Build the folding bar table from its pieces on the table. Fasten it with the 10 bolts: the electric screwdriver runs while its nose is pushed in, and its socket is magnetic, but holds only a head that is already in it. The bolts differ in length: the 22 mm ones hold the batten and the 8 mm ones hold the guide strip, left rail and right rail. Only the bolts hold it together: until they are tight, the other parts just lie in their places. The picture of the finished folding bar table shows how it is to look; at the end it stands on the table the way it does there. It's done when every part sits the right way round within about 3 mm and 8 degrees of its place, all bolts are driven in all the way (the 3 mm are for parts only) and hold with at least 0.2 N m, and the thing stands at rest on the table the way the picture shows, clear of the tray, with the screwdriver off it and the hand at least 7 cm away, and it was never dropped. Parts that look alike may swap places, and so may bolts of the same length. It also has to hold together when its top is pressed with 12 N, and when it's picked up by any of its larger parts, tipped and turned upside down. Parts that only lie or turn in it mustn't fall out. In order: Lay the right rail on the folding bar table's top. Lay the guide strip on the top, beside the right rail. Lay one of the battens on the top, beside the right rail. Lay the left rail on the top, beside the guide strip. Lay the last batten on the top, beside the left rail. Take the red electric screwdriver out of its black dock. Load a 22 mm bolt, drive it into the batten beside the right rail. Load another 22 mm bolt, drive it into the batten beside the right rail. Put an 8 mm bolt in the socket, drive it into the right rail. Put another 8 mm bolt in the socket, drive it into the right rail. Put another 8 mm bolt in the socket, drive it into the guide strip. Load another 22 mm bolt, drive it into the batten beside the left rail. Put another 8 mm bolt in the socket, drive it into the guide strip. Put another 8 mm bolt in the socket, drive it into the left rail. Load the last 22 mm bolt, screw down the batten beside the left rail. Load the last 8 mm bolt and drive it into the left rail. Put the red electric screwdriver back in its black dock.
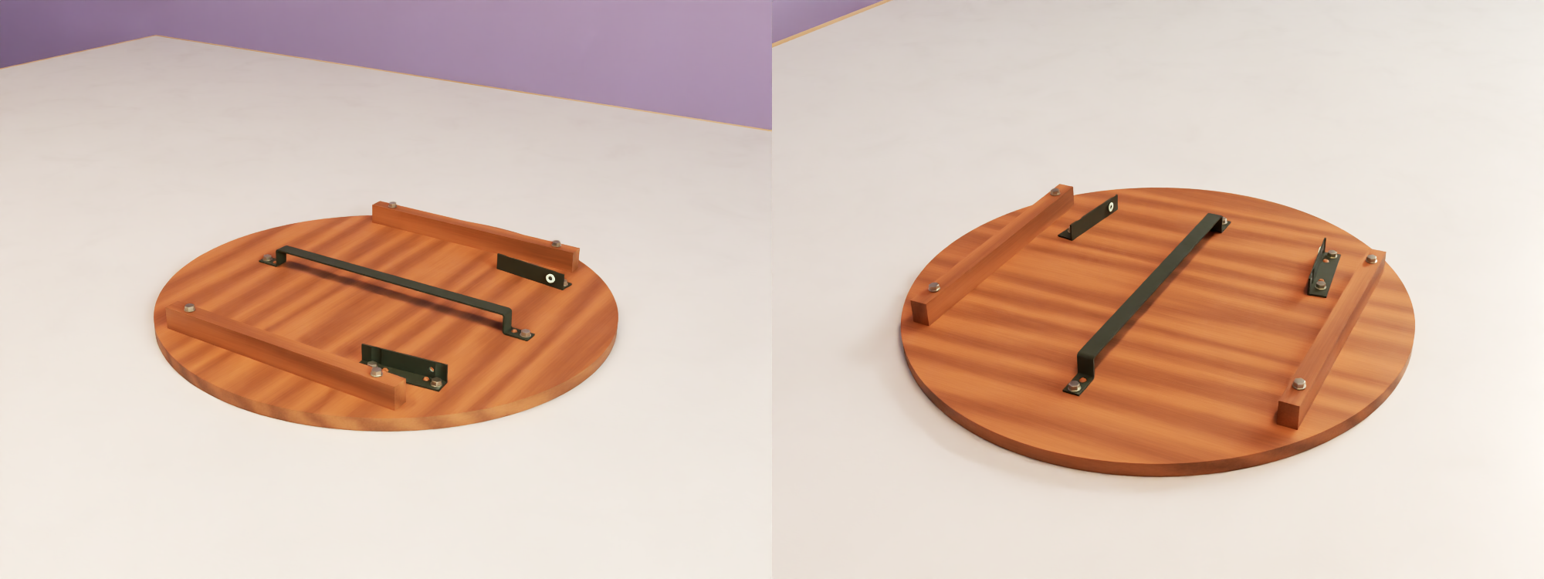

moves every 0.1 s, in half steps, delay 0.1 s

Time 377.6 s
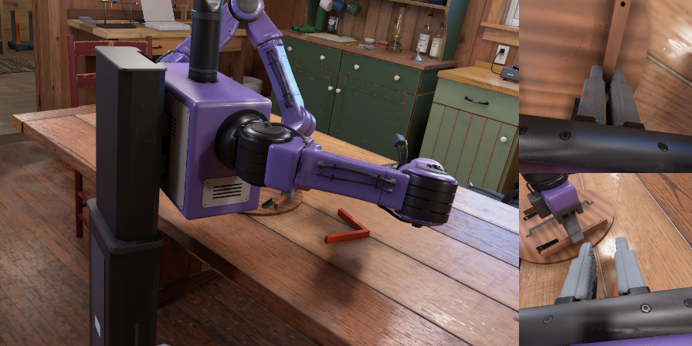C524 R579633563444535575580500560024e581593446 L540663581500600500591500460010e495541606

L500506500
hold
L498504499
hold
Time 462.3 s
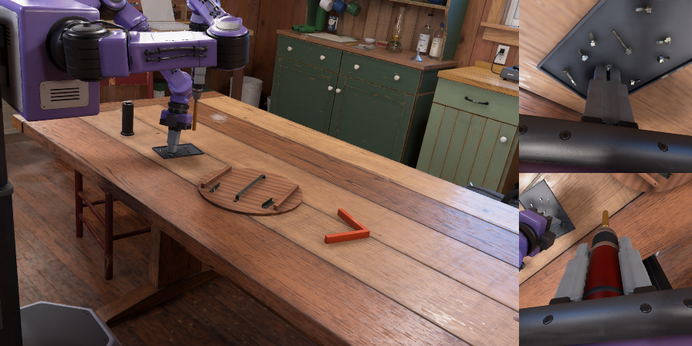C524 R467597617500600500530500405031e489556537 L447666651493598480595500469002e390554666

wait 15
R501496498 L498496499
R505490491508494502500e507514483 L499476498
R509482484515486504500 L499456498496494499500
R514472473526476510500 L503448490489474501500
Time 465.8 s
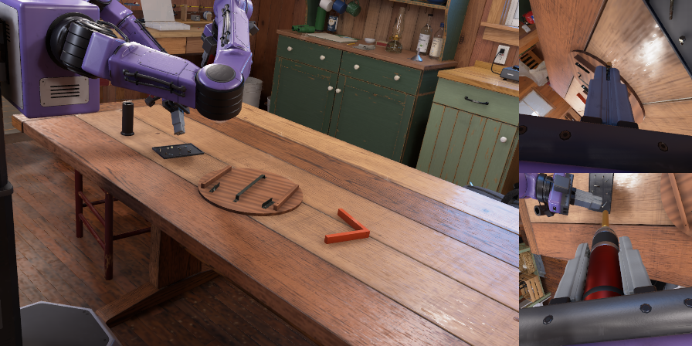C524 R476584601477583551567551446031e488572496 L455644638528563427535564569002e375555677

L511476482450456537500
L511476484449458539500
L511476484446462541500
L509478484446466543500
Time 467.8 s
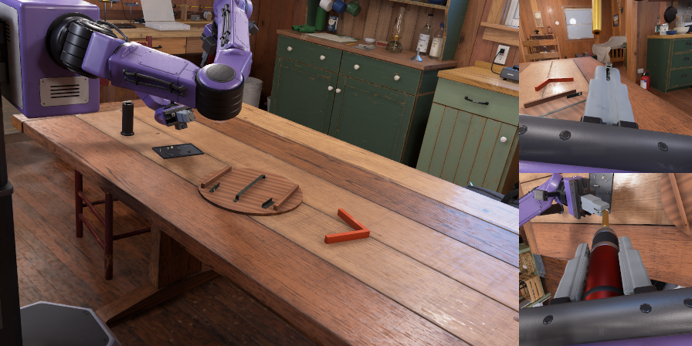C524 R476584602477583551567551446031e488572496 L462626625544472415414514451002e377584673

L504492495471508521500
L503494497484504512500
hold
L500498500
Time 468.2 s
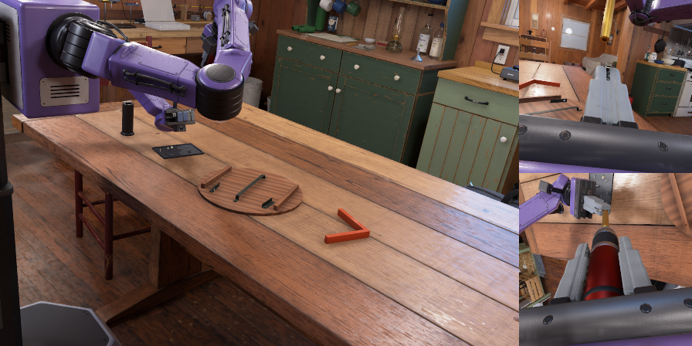C524 R476584602477583551567551446031e488572496 L463625625544466417412499453002e377586671

hold
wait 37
R498500501498498499500 L500504500502502501500
R493506510493494494500e506488521 L502514501509504505500
R488514519485490487500 L504528501521508508500
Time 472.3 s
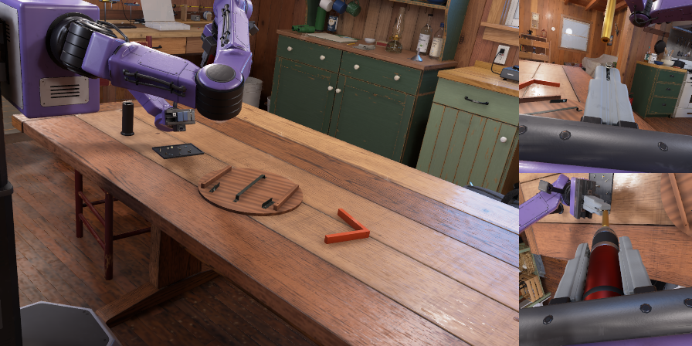C524 R476584602477584550568550446031e489571498 L463626625544466417411500454002e378586671

R483524530476486481500 L505544504532512511500
R479534536471484477500 L507556504540516514500
R478540539466480475500 L508564507544518515500
R478544539464478475500 L509564505544520515500
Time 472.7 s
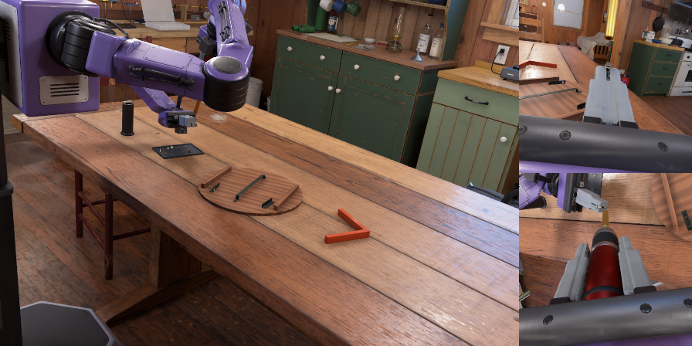C524 R473589607483592536577535446031e491568511 L464633625539485409408501460002e383583668

R477548537464478475500 L505566504544522515500
R477550535465478477500 L505564504542526514500
R480548532468480480500 L505562506542526514500
R483542528473484484500 L506552500536526513500
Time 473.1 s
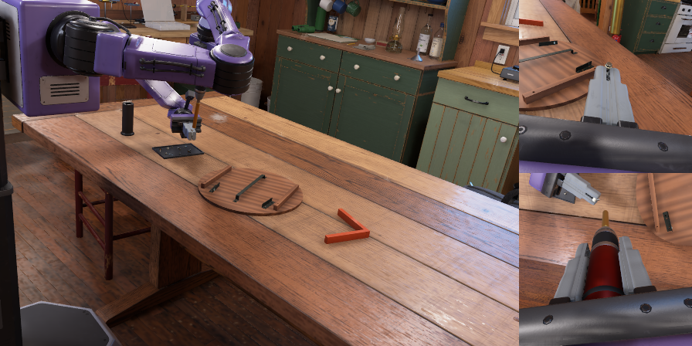C524 R469598613493599513587512452031e491564529 L465644626526511404403502474002e390584662

R488532521481488488500 L507530483526520510500
R490522514488492492500 L510510467517512507500
L507494460510506503500
R498502501499498498500 L506490466
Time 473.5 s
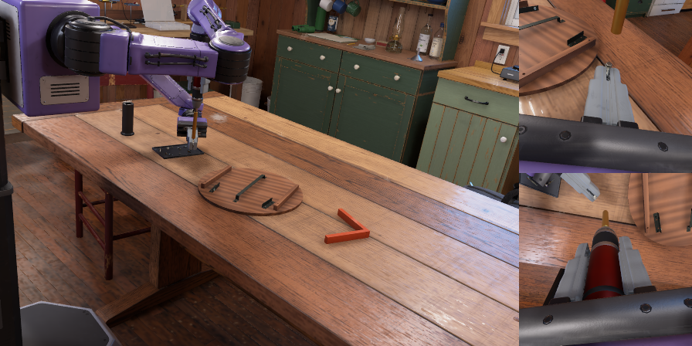C524 R467604617500600501591501458031e489563537 L466649623514526405401499485002e395583657

hold
L501496490
hold
hold
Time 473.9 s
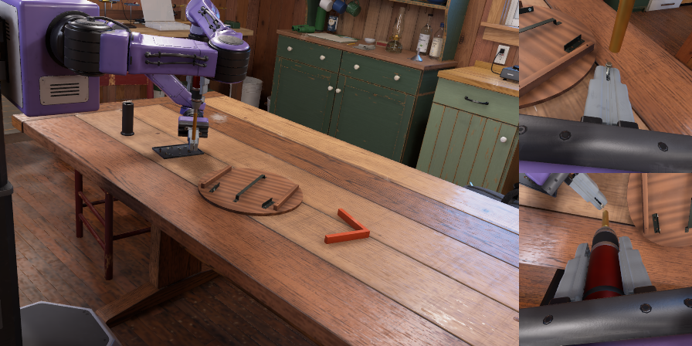C524 R467604617500600501591500458031e489563537 L467648620514528405401499485002e395581657

hold
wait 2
R498498499498500499500
hold
hold
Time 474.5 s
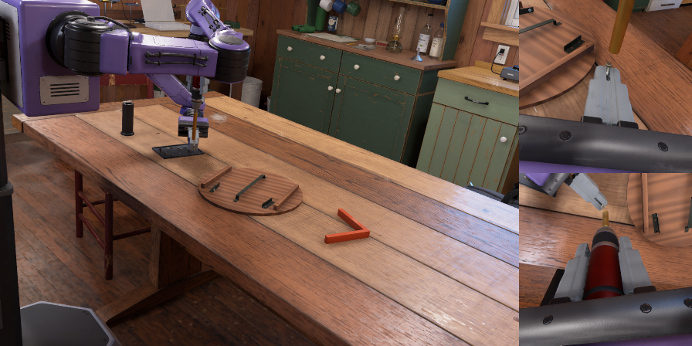C524 R467604617500600500591500458031e489563537 L467648620514528405401499485002e395581657

hold
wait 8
R500498500500504500500
R500498500500508500500
R500496500500508500500
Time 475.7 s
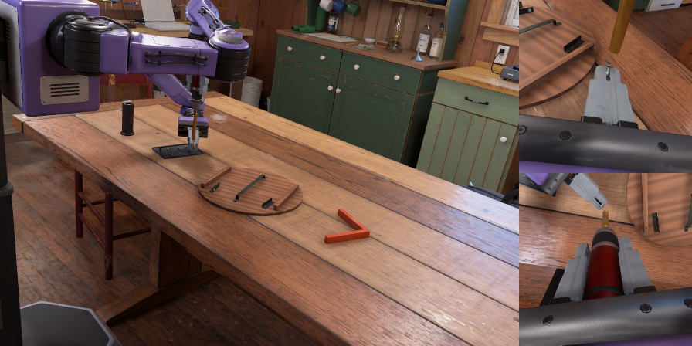C524 R467604617500600500590500457031e489562537 L467648620514528405401499485002e395581657

R498496499
hold
R498498499
hold
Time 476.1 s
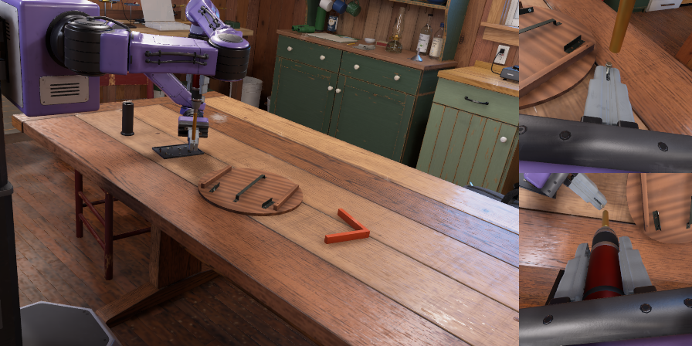C524 R467604617500600500589500455031e489562537 L467648620514528405401499485002e395581657

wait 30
L499498496
L497496489
L498492485
L498490485
L499490489
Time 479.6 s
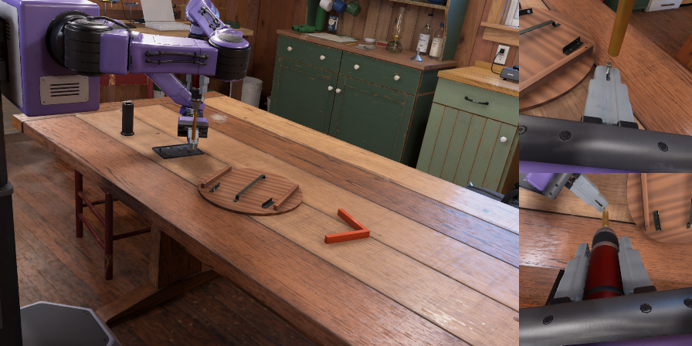C524 R467604617500600500589500455031e489562537 L467648618514528405401499485002e395579658

L500490494
hold
L498494499
L498496499
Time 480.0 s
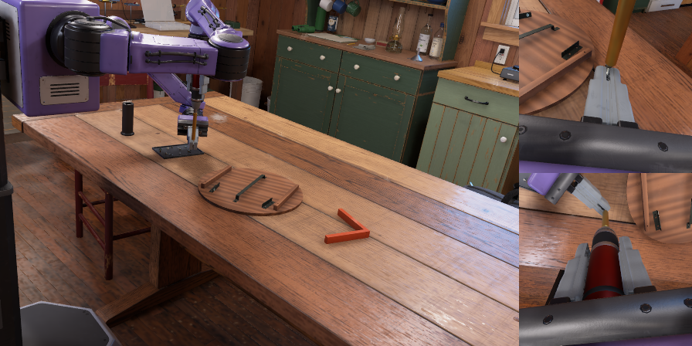C524 R467604617500600500589500455031e489562537 L467646617514528405401499485002e395577659

L498496499
L500496500
L499496502
R500498500502498501500
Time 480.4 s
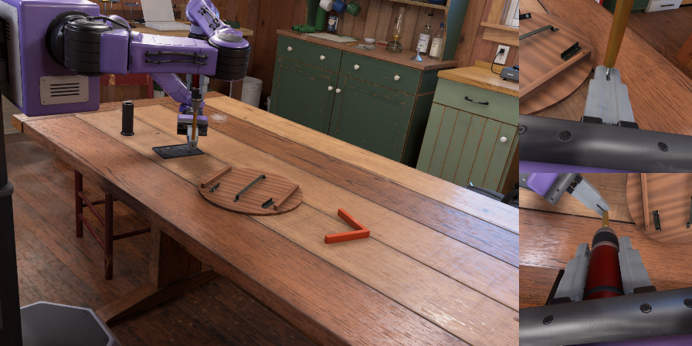C524 R467604617501600500589499455031e489562537 L467646617514528405401499485002e395577659

R500498500502496501500
R500498500500494500500 L498498499
R498498499500494500500 L499498498
R498498499500494500500
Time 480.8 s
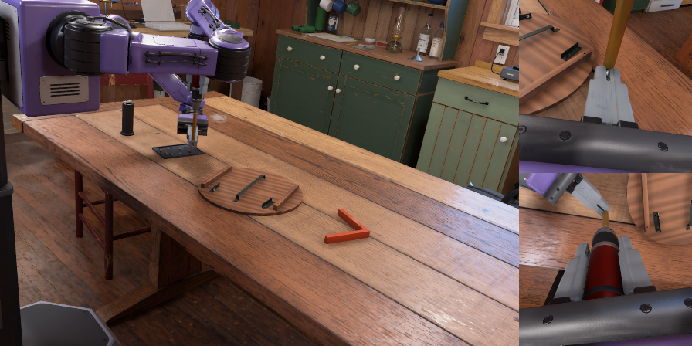C524 R467604617500600500590500457031e489562537 L467645617514528405401499485002e395576659

hold
R500498500
hold
hold
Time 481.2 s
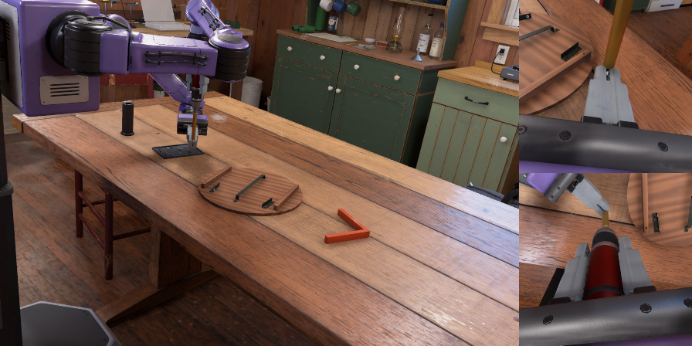C524 R467604617500600500591500459031e489562537 L467645617514528405401499485002e395576659

L500498500
hold
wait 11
L500500500500500500514
L500500500500500500508
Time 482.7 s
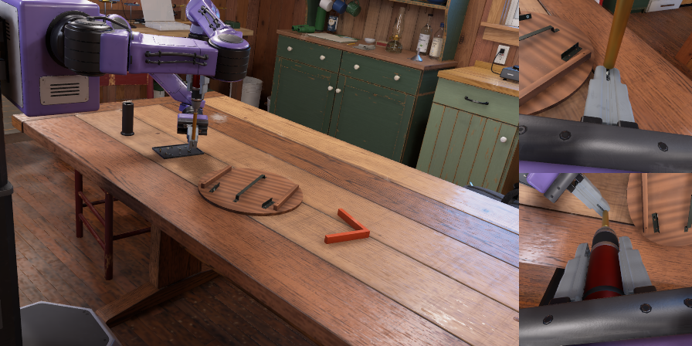C524 R467604617500600500591500459031e489562537 L467645617514528405401499485004e395576659

hold
hold
hold
hold
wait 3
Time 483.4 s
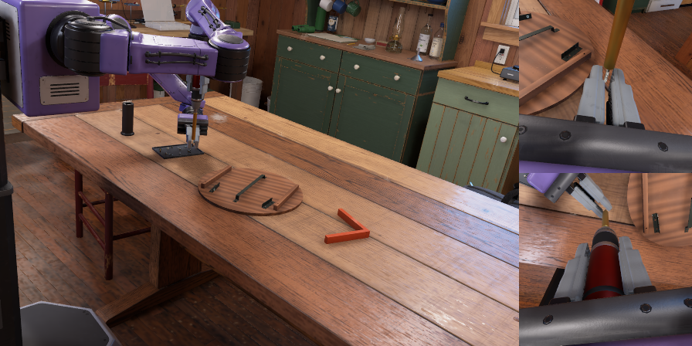C524 R467604617500600500591500459031e489562537 L467645617514528405401499485010e395576659

hold
hold
hold
hold
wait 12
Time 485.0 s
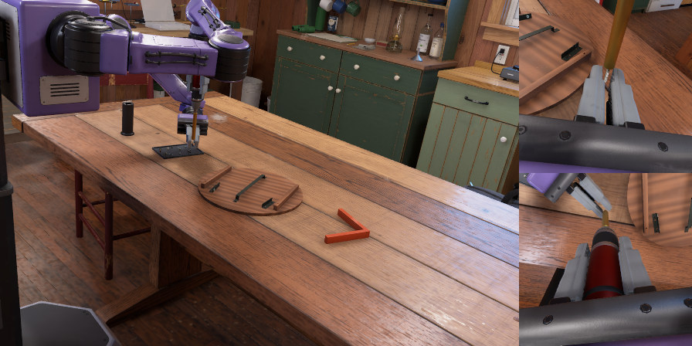C524 R467604617500600500591500459031e489562537 L467645617514528405401499485010e395576659

hold
hold
hold
hold
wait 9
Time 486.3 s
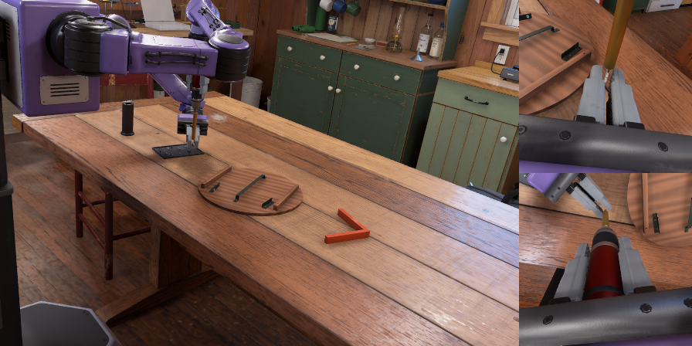C524 R467604617500600500591500459031e489562537 L467645617514528405401499485010e395576659

hold
hold
hold
hold
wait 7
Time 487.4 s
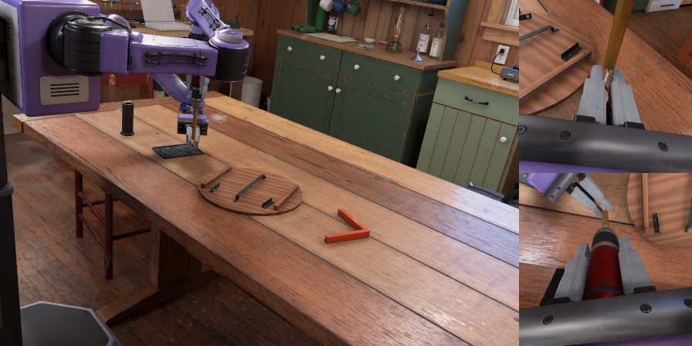C524 R467604617500600500591500459031e489562537 L467645617514528405401499485010e395576659

hold
hold
hold
hold
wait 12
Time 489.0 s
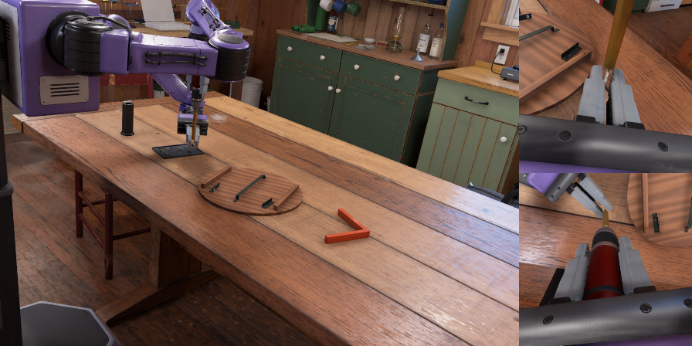C524 R467604617500600500591500459031e489562537 L467645617514528405401499485010e395576659

hold
hold
hold
hold
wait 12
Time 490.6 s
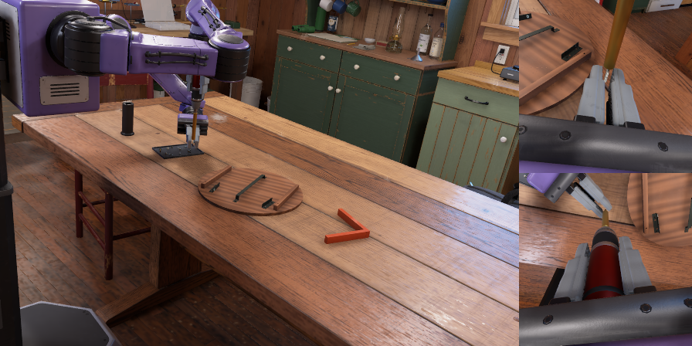C524 R467604617500600500591500459031e489562537 L467645617514528405401499485010e395576659

hold
hold
hold
hold
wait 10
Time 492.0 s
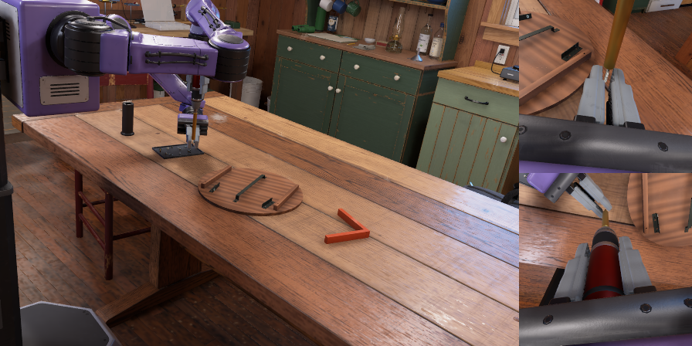C524 R467604617500600500591500459031e489562537 L467645617514528405401499485010e395576659

hold
hold
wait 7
L498500506
L493504523
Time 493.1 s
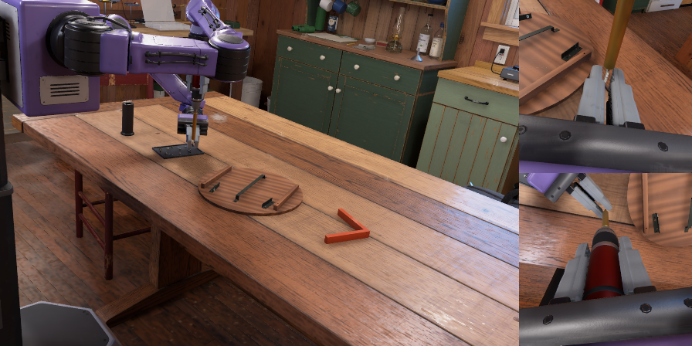C524 R467604617500600500591500459031e489562537 L467645617514528405401499485010e395576659

L490498543502500501500
L486474554509500505500
R504498501500502500500 L487444552517498507500
R524498503500508500500e500508500 L487414544524498511500
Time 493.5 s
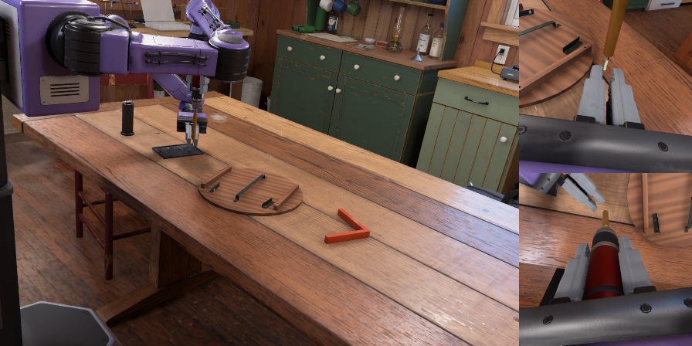C524 R467604617500600500591500459031e489562537 L465643624514531406401498485010e393572663

R548502506500516500500 L489396532530498513500
R574508509500524500500 L488386528533498514500
R592518512500530500500 L488386526535498514500
R599528516501532498500 L487386530537498517500
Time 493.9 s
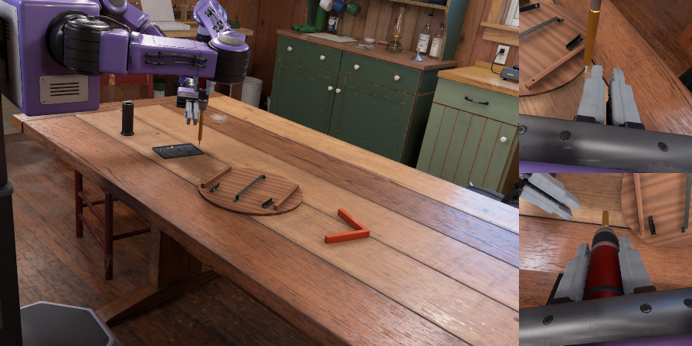C524 R476605619500600500586500450031e489564537 L463626630513547413402494482010e389548666

R597538516501530498500e498524508 L486388533541496518500
R584544512501526498500 L485396537544496519500
R562546508501520498500 L484408541549494518500
R536542504501512498500 L483430543551494519500
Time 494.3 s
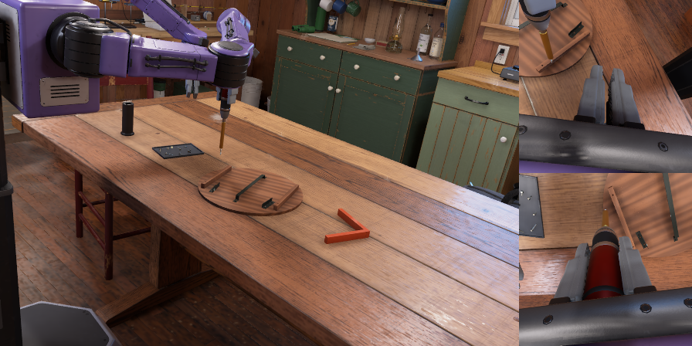C524 R492612621500600500576500436031e489568538 L461608636509568427403489478010e384527659

R516536501 L480456546551492519500e497420432
R504522499 L478488546551492517500
L480518546551490517500
R498502499 L480554546551490517500
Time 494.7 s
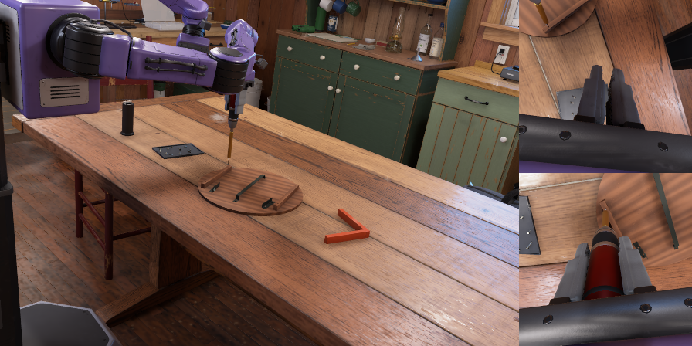C524 R495618621501600500574500433031e489570538 L458601644504587451406487469010e384516648

L480580546552490515500
L481602544550490513500
L481614542549492512500
L482620541545492511500e552538459
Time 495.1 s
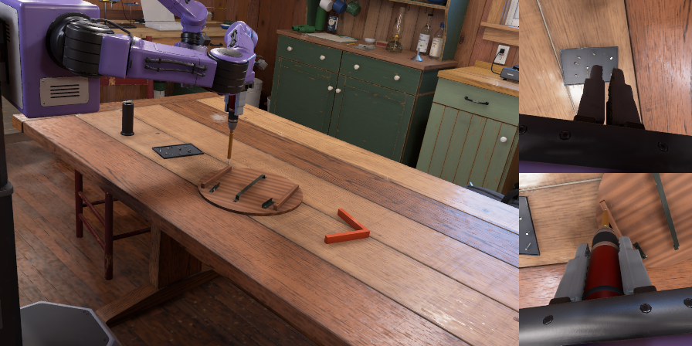C524 R495618621501600500574500433031e489570538 L455615652498598478409489460010e391516638

L485622537541492508500e547548482
L486624535538492507500e542556500
L486624533534494504500e542566506
L489622530532494503500e542574506
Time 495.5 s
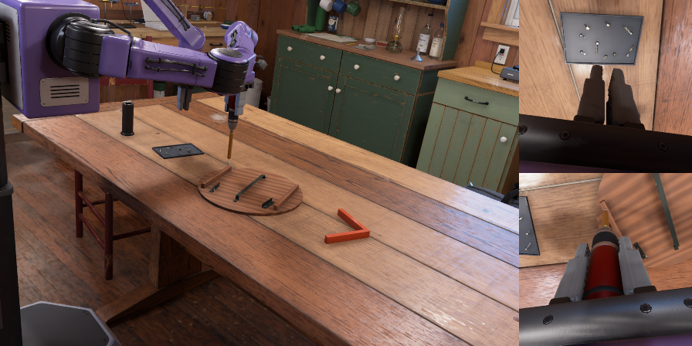C524 R495618621501600500574500433031e489570538 L452635658492600501412494453010e399526636

L491616524528494504500e538578507
L494604515522496502500e532576513
L496590507e521568521
L498572501e512556524
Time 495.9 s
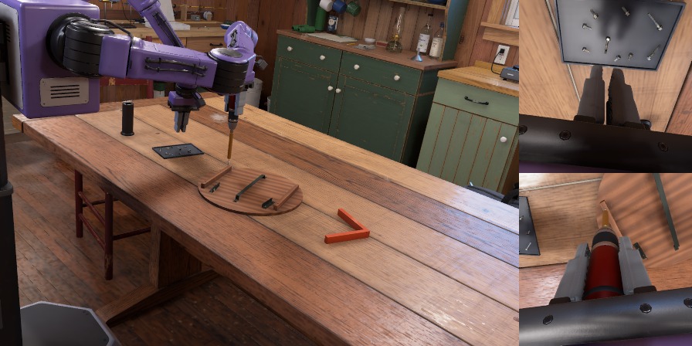C524 R495618621501600500574500433031e489570538 L450654663489598516413499450010e405538639

L498552499502500499500e506544523
L498530499
hold
L501504498
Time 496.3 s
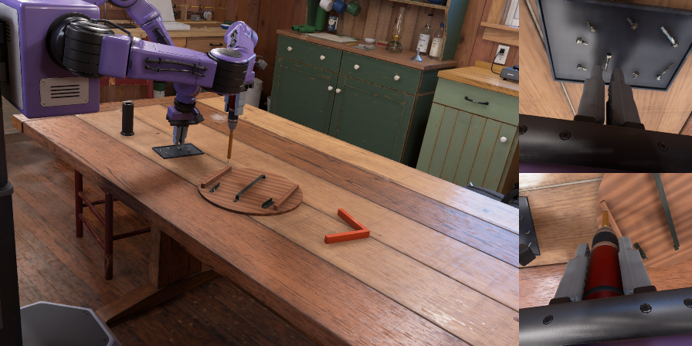C524 R495618622501600500574500433031e489570538 L450663663490598518413500450010e405544641

hold
hold
hold
hold
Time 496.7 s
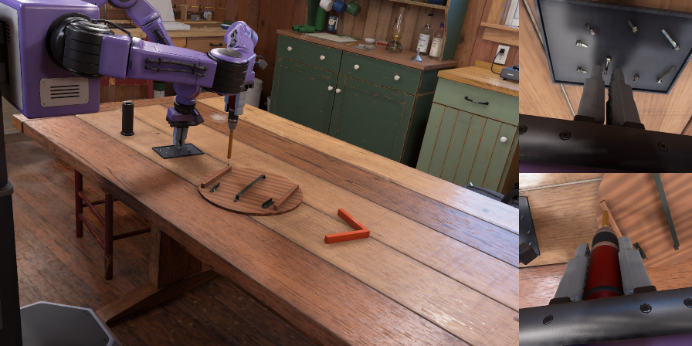C524 R495618621501600500574500433031e489570538 L450663663490598518413500450010e405544641

hold
hold
hold
hold
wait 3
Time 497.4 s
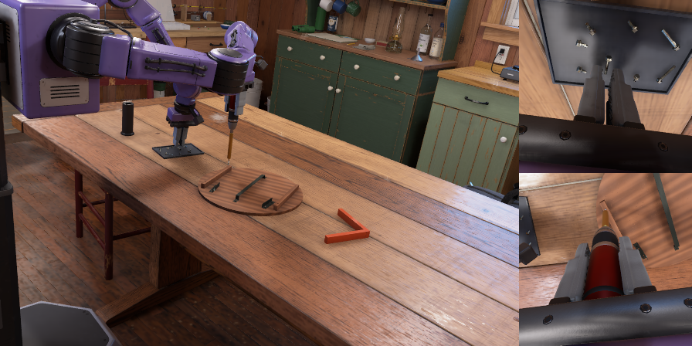C524 R495618621501600500574500433031e489570538 L450663663490598518413500450010e405544641

hold
hold
hold
hold
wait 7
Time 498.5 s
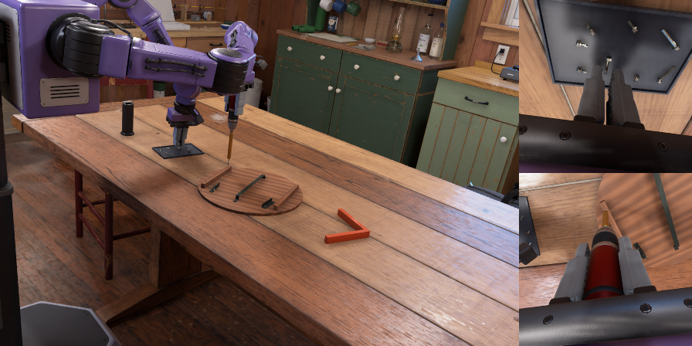C524 R495618621501600500574500433031e489570538 L450663663490598518413500450010e405544641

hold
hold
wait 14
R498502499
R498506499
